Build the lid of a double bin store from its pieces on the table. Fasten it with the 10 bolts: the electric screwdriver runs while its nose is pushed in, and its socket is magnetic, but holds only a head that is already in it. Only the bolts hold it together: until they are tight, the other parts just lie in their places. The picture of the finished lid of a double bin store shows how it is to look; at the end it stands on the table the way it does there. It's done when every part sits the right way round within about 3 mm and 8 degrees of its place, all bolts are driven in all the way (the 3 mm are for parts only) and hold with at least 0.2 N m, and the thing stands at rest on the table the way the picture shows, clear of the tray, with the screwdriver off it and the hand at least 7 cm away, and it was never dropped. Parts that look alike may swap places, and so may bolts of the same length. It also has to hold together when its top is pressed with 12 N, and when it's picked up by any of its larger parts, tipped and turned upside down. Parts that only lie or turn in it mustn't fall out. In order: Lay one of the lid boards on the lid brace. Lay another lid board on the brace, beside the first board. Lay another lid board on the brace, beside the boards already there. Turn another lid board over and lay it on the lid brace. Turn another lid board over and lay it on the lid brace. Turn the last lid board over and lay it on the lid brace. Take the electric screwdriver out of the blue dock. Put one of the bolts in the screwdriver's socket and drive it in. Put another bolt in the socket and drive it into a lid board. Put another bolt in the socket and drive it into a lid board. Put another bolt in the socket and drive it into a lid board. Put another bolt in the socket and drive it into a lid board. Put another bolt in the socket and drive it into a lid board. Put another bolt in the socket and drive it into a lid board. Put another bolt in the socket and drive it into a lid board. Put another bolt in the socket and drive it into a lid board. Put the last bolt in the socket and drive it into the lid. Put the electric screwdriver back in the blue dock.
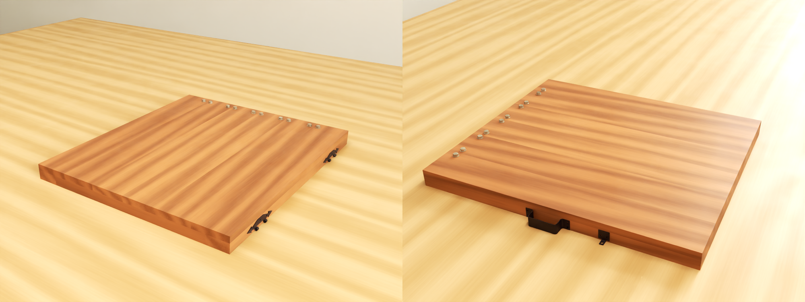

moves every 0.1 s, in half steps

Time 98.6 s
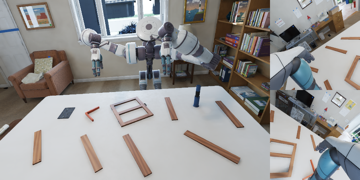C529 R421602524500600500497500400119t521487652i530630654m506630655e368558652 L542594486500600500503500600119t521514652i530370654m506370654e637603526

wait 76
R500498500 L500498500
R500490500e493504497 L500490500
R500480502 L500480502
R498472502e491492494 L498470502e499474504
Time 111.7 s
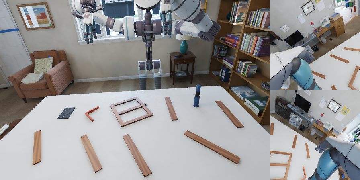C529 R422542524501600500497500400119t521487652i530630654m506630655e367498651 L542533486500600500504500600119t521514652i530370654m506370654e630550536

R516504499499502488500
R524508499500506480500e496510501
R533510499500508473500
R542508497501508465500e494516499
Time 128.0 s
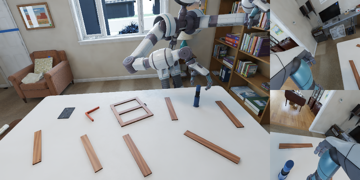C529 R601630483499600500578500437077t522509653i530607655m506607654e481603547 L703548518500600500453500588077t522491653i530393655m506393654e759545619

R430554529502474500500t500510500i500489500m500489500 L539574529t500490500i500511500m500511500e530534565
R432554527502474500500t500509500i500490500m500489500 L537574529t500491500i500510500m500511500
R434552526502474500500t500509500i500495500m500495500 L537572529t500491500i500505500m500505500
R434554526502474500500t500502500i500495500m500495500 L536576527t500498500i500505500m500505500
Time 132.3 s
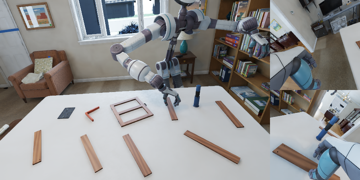C529 R558678501500600500600500498045t522525653i530591655m506591654e456582569 L731605540500600500453500588045t521475653i530409655m506409654e769569666

R498506500
R496512501
R496518501
R498520500500498500500t500502500i500498500m500499500
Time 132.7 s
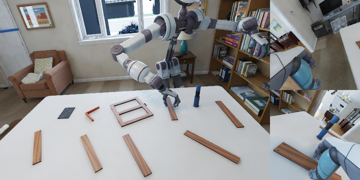C529 R557680501500600500600500498045t522525653i530591655m506591654e456584569 L731605540500600500453500588045t521475653i530409655m506409654e769569666

R498516500t500501500i500499500m500501500
R498510500t500509499i500495499m500498500
R500506500t501518497i500489498m500494499
Rt502526493i500484496m500491498
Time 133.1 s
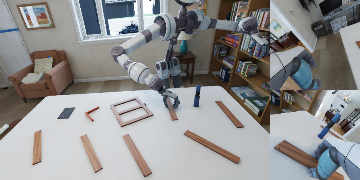C529 R557683501500600500600500499034t522533652i530586654m506589654e457587570 L731605540500600500453500588045t521475653i530409655m506409654e769569666

R500500500t501515496i500490498m500495499
Rt501510498i500493499m500496500
Rt501511497m500495499
Ri500492498
Rt501513496
Ri500492498m500495499
Rt501514496i500491498
Rt501515495m500494498
Rt501516495i500490497
Rt502517495
Rt502518494i500489497m500493498
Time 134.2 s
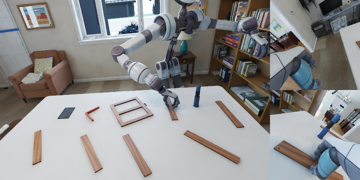C529 R557683501501600500600499498024t522538652i530581654m506585654e456586570 L731605540500600500453500588045t521475653i530409655m506409654e769569666

Rt502519494
Rt502520493i500488496
Rt502521493i500487496
Rm500492498
Rt502523492i500486495m500492497
hold
Rt502524491i500485495m500491497
Rt503525491
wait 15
Re501512506
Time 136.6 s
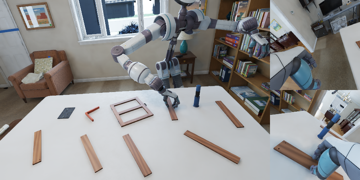C529 R557683501500600500600500499024t522538652i530581653m506585654e456587570 L731605540500600500453500588045t521475653i530409655m506409654e769569666

Re504536520
Re509554531
Re512562536
Re516564536
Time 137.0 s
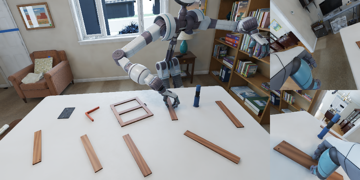C529 R557683501501600500600499499024t522538652i530580653m506585654e458596576 L731605540500600500453500588045t521475653i530409655m506409654e769569666

Re520566535
Re524566536
Re528566535
Re532566534
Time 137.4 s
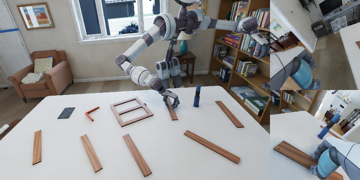C529 R557683501501600500600499499024t522538652i530580653m506585654e462610584 L731605540500600500453500588045t521475653i530409655m506409654e769569666

Re535566531
Re539566531
Re543564528
Re545562527
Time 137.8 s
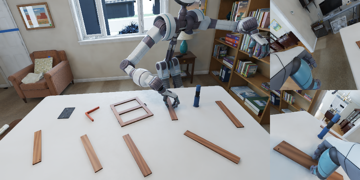C529 R557683501501600500600499499024t522538652i530580653m506585654e470624591 L731605540500600500453500588045t521475653i530409655m506409654e769569666

Re541552522
hold
hold
hold
hold
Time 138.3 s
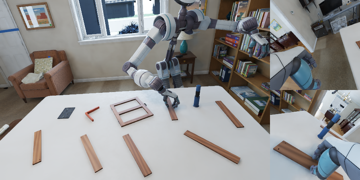C529 R557683501500600500600500499024t522538652i530580653m506585654e476631594 L731605540500600500453500588045t521475653i530409655m506409654e769569666

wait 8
R500498500
R502492500
R503480497500504500500
R503470497500510500500
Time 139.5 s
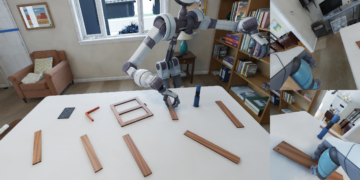C529 R558681501500600500600500497024t522538652i530580653m506585654e475630593 L731605540500600500453500588045t521475653i530409655m506409654e769569666

R506460499500516500500
R508452498500520500500
R511450496500526500500e502506510
R512452491500534500500
